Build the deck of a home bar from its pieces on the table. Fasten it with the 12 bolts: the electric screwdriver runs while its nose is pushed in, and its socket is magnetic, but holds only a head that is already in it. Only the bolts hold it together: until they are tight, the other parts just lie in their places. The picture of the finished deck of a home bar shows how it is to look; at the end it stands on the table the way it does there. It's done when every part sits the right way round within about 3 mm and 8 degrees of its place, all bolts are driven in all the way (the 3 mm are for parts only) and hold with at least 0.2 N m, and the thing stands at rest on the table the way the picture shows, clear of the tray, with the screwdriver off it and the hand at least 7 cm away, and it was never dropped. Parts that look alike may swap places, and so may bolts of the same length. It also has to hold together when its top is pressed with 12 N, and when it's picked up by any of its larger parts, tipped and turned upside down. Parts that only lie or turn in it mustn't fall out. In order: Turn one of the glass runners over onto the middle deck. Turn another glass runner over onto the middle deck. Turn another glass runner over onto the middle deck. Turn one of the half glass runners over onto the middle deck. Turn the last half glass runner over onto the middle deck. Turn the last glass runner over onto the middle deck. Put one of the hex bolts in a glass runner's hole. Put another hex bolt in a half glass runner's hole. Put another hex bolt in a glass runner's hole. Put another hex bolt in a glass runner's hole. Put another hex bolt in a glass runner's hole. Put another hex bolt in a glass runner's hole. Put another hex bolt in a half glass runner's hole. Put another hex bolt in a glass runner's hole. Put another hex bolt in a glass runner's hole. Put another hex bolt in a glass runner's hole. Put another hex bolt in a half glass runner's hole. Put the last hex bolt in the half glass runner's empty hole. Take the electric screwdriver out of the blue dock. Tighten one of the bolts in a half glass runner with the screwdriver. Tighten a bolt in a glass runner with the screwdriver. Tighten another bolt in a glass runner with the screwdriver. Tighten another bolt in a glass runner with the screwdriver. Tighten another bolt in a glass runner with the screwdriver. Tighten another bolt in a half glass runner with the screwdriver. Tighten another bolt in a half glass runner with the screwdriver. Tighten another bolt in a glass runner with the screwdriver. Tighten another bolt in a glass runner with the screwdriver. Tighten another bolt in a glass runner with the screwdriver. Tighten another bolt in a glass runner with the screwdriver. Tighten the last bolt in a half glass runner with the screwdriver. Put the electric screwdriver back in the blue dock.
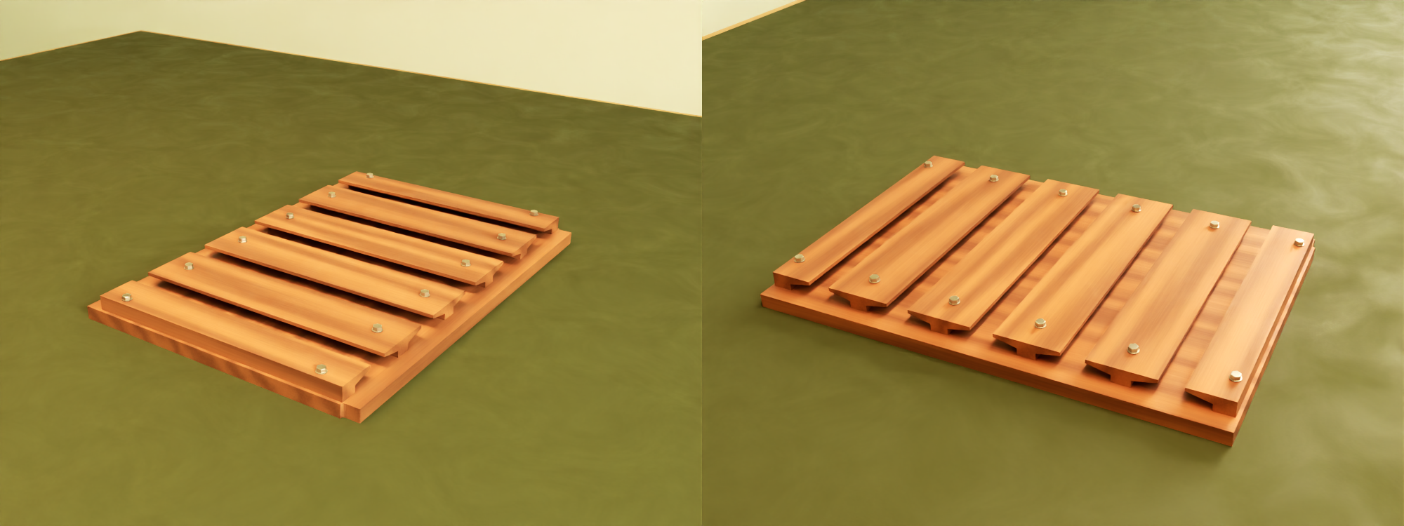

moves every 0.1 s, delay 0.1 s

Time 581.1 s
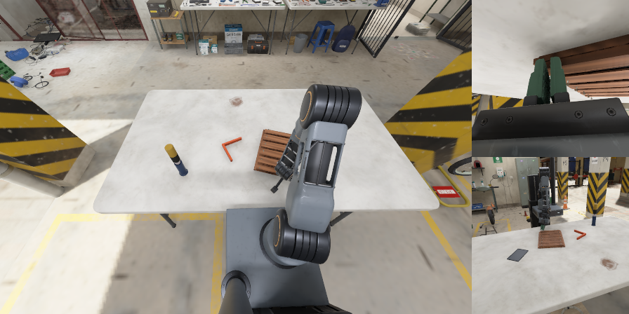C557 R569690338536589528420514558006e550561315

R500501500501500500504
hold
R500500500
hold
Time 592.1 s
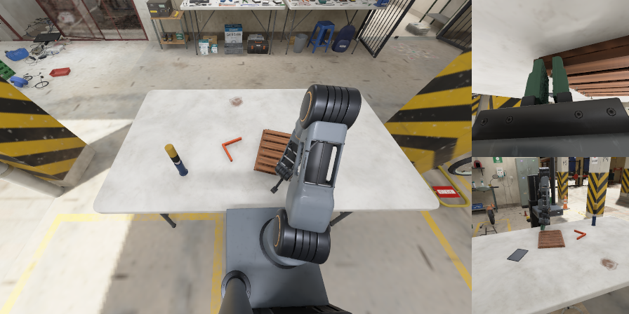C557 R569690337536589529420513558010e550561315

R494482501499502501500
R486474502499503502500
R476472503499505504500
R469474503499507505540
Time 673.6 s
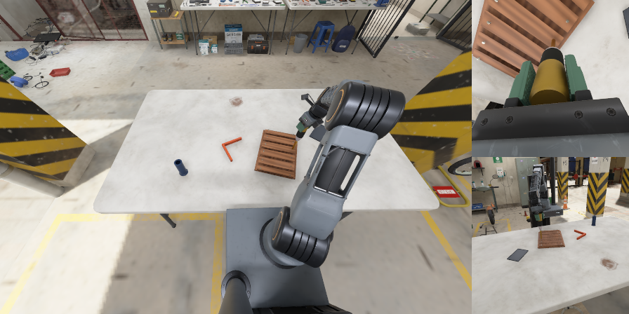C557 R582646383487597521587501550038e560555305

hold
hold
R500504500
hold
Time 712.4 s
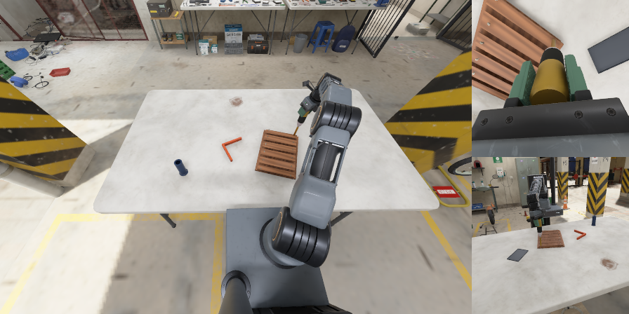C557 R590647411488597522587500550038e566579323

hold
hold
hold
hold
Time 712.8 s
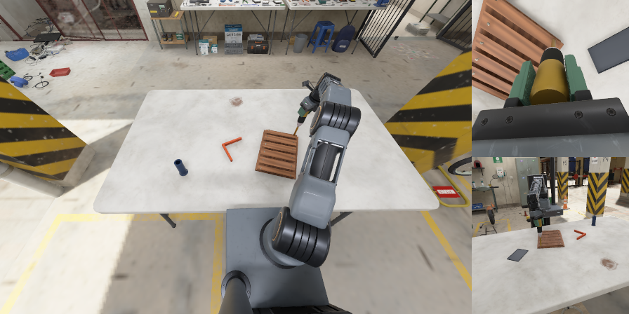C557 R590647412488597521587500550038e566579324

hold
R501504500
hold
hold
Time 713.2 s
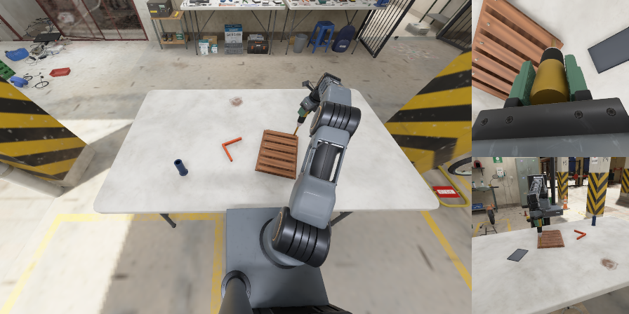C557 R590647412488597521587500550038e566579324

hold
hold
hold
hold
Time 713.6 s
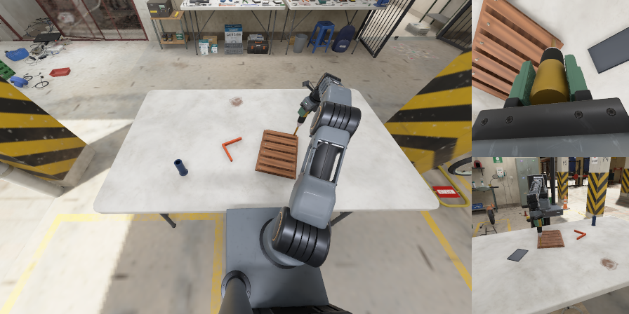C557 R590647412488597521587500550038e566580324

hold
R500502500
R500500501
R494500498502500496500
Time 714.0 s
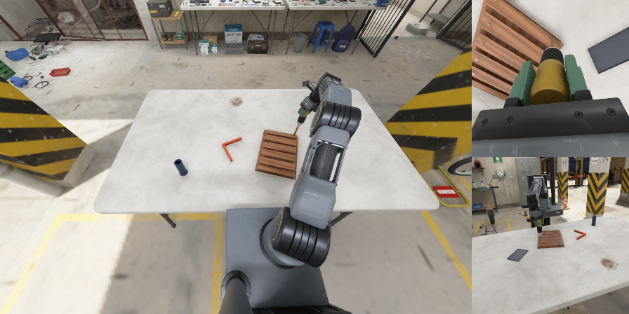C557 R590647411488597521587500550038e566579324

R484501492505500490500
R476502486508500485500
R474504484509501484500
R475506484508500485500
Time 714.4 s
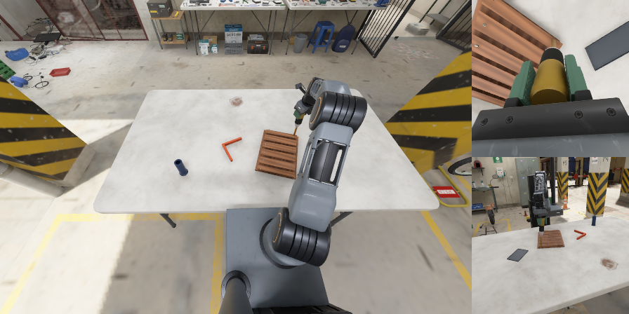C557 R584647408500596528586485549038e560569319

R475507485508500485500
R480505488506500488500
R489499493502500495500
R498495496
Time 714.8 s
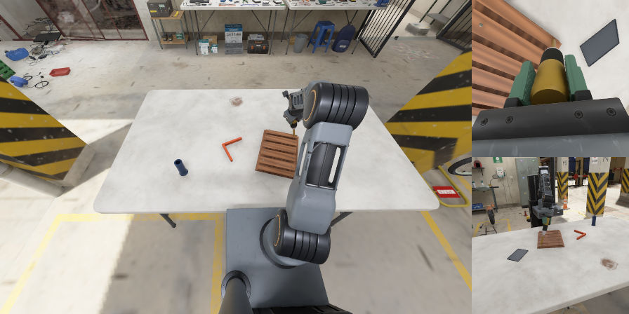C557 R574650402522589541579460546038e551559312

R502494495
R503495494
hold
hold
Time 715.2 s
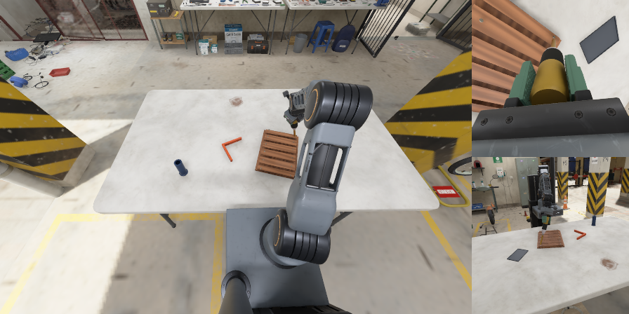C557 R574648400522589540580460546038e550557310

hold
hold
hold
hold
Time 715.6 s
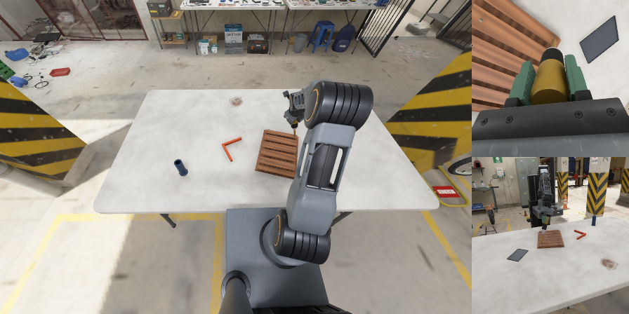C557 R574648400522589540579460546038e550557310

hold
R500499500501500499500
hold
hold
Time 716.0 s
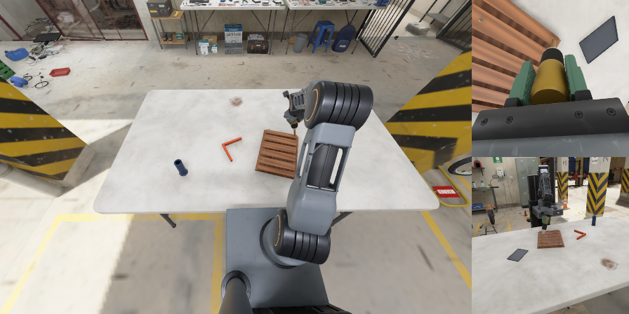C557 R574648400522589541579459545038e550557310

R500498500500500500500
hold
hold
hold
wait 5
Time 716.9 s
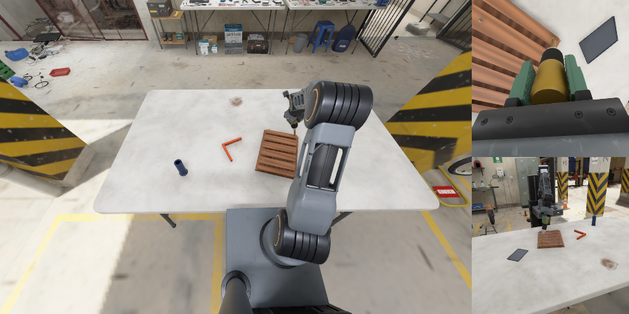C557 R574648400522589541579459545038e550557310

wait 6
R499492501500500501500
R495482503499500502500
R489474509497500505500
R481474517495500509500
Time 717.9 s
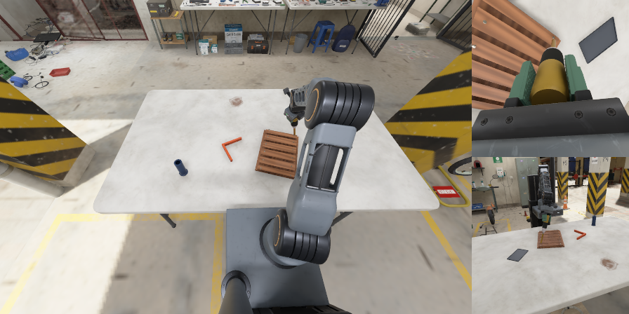C557 R573645401521589540580461546038e550556309

R475479523494499512500
R472485525493499513500
R472492525493500513500
R473498525493500513500
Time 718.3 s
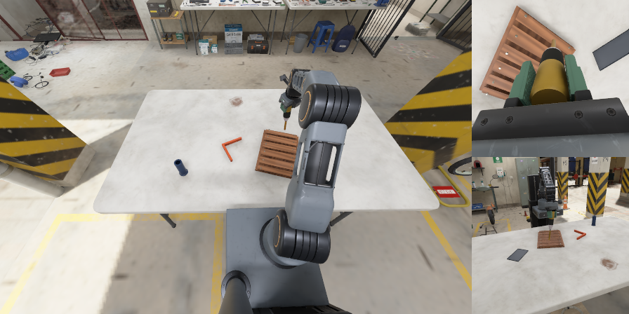C557 R563636410504595530585481549038e549560314

R476505522494500511500
R482510517496500508500
R489512510498500506500
R495513505499500503500
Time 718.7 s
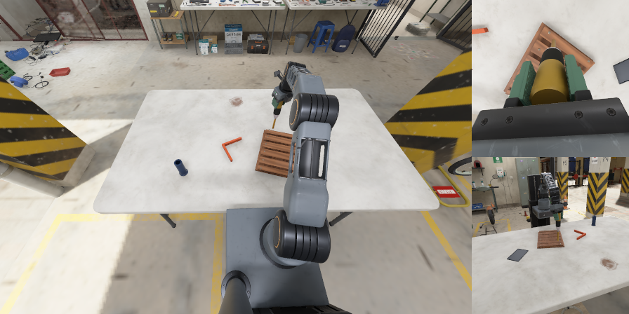C557 R553639418490597522587498550038e549572324

R499510502
R499504500500500500500
hold
R500498499
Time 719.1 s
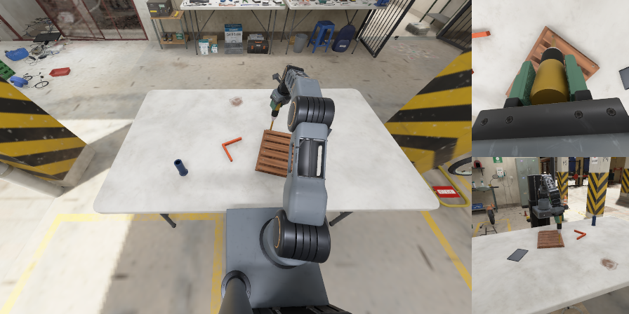C557 R553643419488597522587500550038e549576326

hold
hold
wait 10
R500499500
R499499502
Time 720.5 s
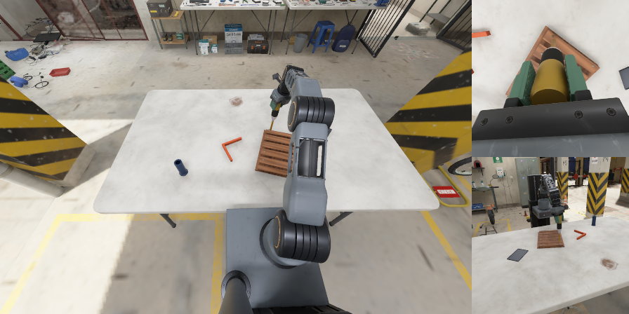C557 R553643419488597522587500550038e549576326

R498500503
R497500504
R497500504
R498500503
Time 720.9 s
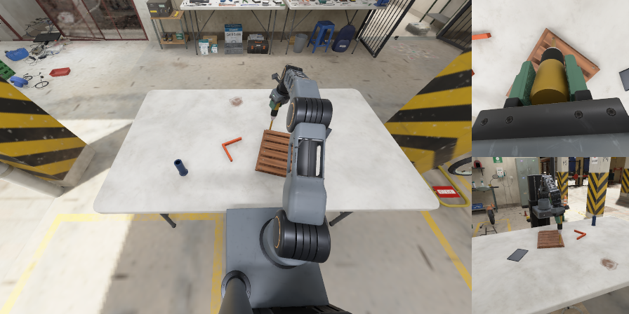C557 R552643421488597522587499550038e548578327

R499501501
hold
R500499500
hold
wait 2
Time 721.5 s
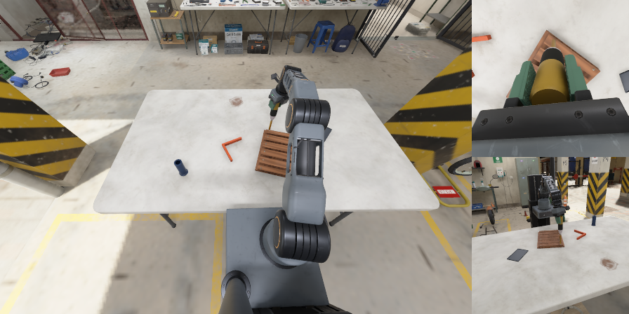C557 R551644422488597522587500550038e548579328

hold
R500500500
R499501499
hold
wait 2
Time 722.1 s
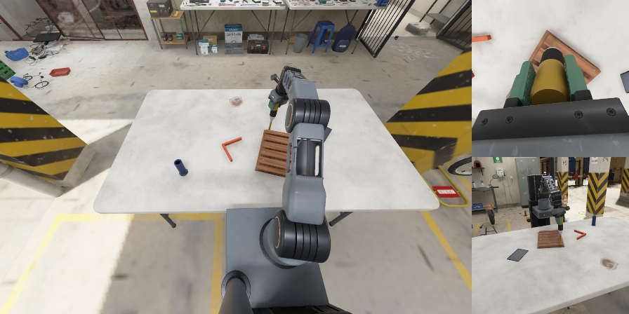C557 R551645421488597522587499550038e548579328

R500499500
R500500500
R500501500
R501502500
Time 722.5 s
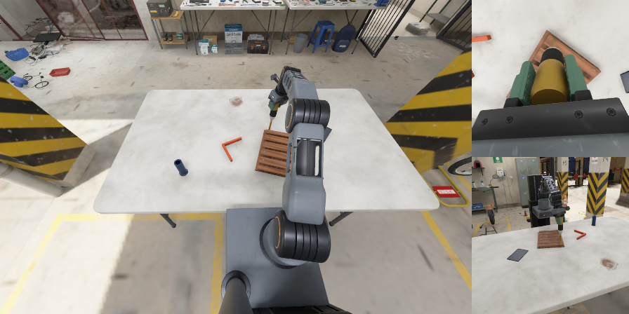C557 R551645421488597522587500550038e548579328

hold
hold
hold
R500502500500500500500
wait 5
R500503500
R500504500
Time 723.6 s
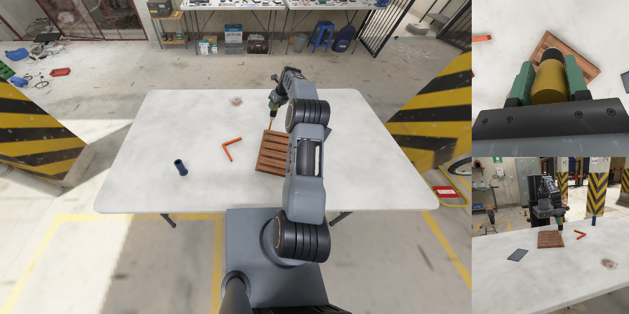C557 R551645422488597522587500550038e548579328

R500504500
R500504500
hold
hold
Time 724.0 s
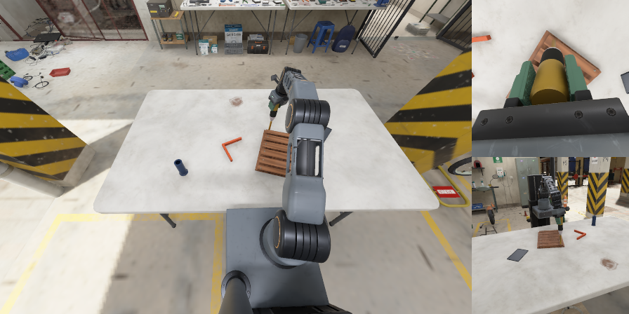C557 R551645422488597522587500550038e548579328

hold
hold
R500504500
hold
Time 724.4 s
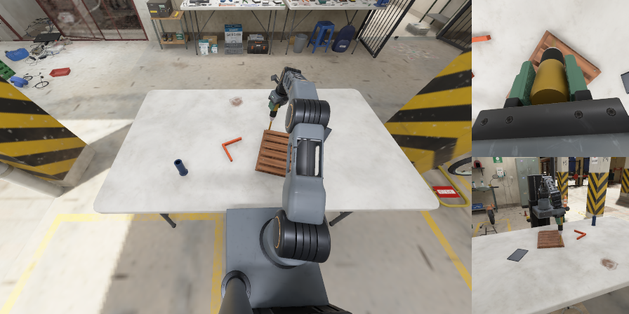C557 R551645422488597522587500550038e548579328

hold
hold
hold
hold
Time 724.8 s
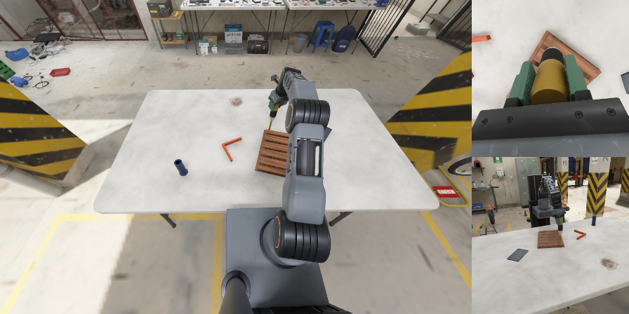C557 R551645422488597522587500550038e548579328

hold
hold
hold
hold
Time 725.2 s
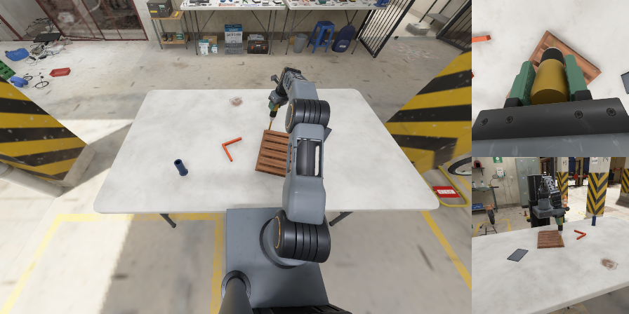C557 R551645422488597522587500550038e548579328

R500504500
hold
hold
R499503500
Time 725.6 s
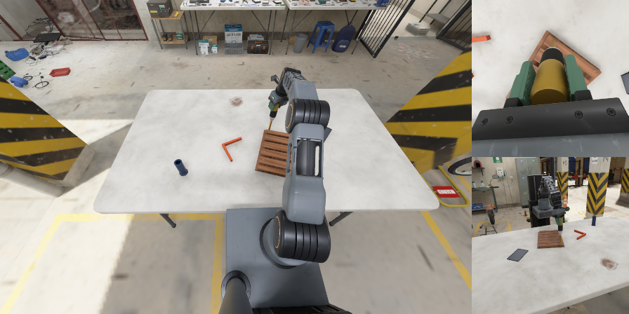C557 R551646422488597522587500550038e548579328

hold
hold
hold
R500504500
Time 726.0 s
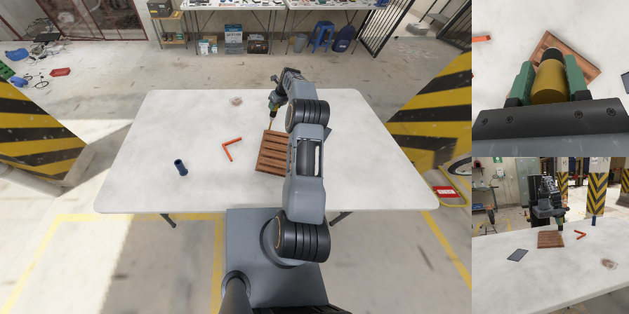C557 R551646422488597522587500550038e548579328

hold
hold
hold
hold
